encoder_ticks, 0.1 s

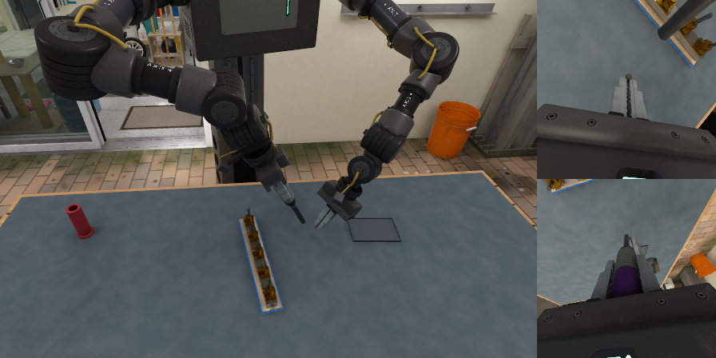R joints 83 28 -104 105 -50 -3 81, 481 -76 266, -1 43 -90, -99 12 7, 31. L joints 69 17 -123 79 -25 4 -98, 472 53 86, -6 -48 -88, -93 -29 22, 3. Torso joints 916. Camera 1005 -327 777, -71 29 -64, 37 93 1
2990,2371,864,3240,1484,2013,2965,31,2838,2238,649,2950,1766,2091,934,3,916

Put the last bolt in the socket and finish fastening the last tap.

2990,2370,864,3242,1484,2012,2966,0,2840,2227,629,2953,1836,2087,798,0,916
